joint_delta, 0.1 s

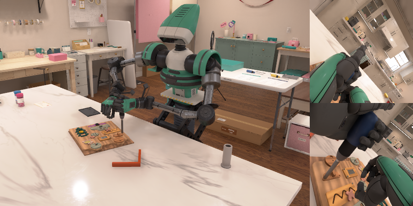R joints 65 65 -80 122 20 -38 60, 515 -127 95, 31 16 -94, 84 41 35, 3, tips 17 34 106, 18 60 107, 7 43 74, -10 40 66, -21 39 60. L joints 42 25 -70 110 132 48 -6, 515 -109 218, 48 -88 7, -88 -48 -4, 0, tips 64 -96 79, 22 -38 74, 5 -37 74, -11 -30 67, -28 -39 71. Torso joints 228. Base. Camera 1409 1031 713, -70 -63 -34, -68 74 2

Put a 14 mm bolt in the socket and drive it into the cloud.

R501499500499502500499499t500501500i500500500m500500500r500500500l500500500 L497499500492491495511500t500500500i500499495m500499494r500498496l500500497 B500500500
